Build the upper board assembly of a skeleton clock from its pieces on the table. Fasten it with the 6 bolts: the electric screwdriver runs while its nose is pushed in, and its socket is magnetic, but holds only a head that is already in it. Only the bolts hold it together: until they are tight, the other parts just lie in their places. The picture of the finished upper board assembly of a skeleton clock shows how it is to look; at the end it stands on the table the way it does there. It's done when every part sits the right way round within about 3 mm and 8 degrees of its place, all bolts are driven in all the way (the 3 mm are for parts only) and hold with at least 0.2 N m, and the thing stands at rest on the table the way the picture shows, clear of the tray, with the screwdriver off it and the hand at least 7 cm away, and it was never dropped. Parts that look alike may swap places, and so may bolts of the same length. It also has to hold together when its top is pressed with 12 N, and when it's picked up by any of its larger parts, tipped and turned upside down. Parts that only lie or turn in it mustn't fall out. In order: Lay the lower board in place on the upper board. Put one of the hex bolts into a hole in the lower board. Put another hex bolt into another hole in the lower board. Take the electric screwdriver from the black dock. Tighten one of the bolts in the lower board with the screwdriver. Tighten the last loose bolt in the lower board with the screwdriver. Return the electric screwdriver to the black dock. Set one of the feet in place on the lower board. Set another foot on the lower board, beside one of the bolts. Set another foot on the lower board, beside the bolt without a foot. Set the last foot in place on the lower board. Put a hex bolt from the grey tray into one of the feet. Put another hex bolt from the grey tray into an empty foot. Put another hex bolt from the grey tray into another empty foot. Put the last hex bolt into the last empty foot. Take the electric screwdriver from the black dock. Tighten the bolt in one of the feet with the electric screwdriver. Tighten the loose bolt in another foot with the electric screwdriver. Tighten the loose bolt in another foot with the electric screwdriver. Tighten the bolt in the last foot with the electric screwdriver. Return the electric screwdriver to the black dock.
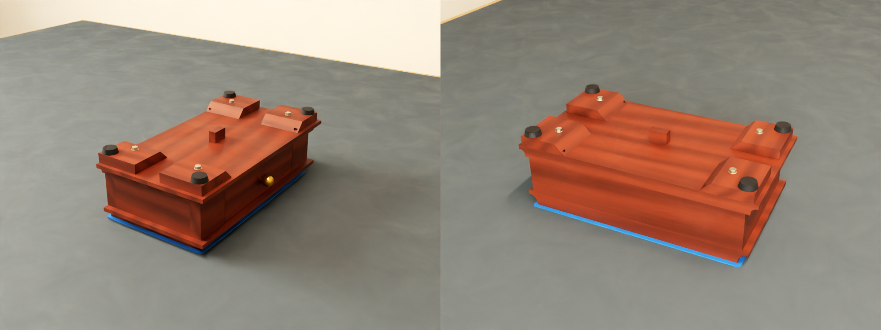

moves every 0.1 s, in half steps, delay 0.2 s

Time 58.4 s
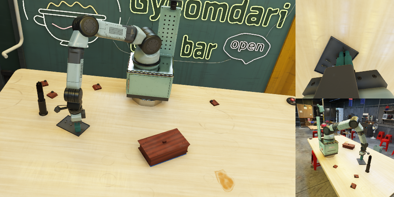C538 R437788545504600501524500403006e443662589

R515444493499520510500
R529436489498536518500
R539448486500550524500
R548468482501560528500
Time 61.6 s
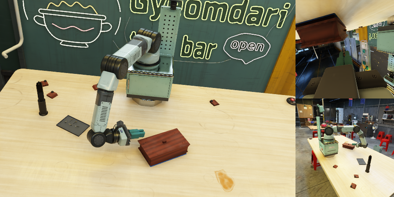C538 R521762519592516536463500593006e482686545

hold
hold
R500500500
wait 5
R500500496
R503500492
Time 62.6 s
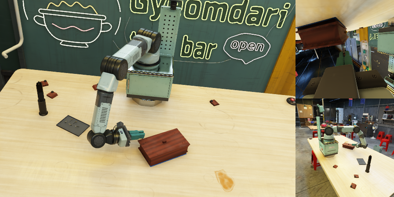C538 R521763519592516536463500593006e481688545

R503502490
R503502490
R503502490
R505502488
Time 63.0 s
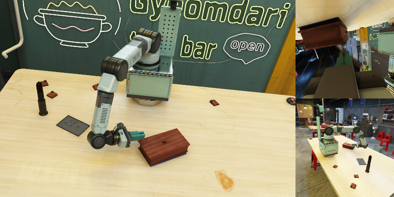C538 R521763518592516536463500593006e482689545

R505504488
R503504490
R503504490
R503504490
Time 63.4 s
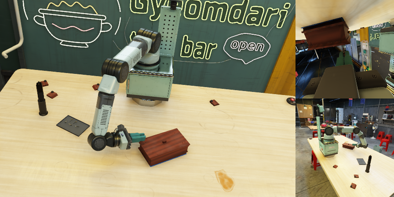C538 R522764516592516536463500593006e483691544

R503504490
R503504492
R503504494
hold
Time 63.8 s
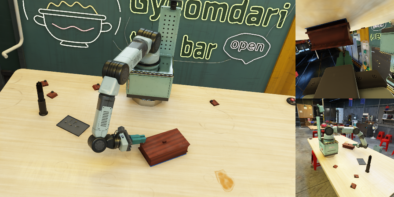C538 R522765514592516536463500593006e483693544

R500502500
R500504500
hold
R500502500
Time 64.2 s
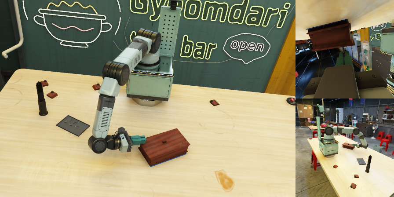C538 R523765513592516536463500593006e484694544

R500502500
hold
R500502500
R500502500
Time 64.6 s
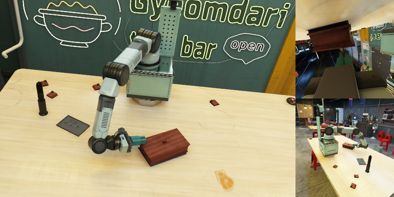C538 R523766513592516536463500593006e484695544

R500504500
hold
R500502500
R500502500
R500504500
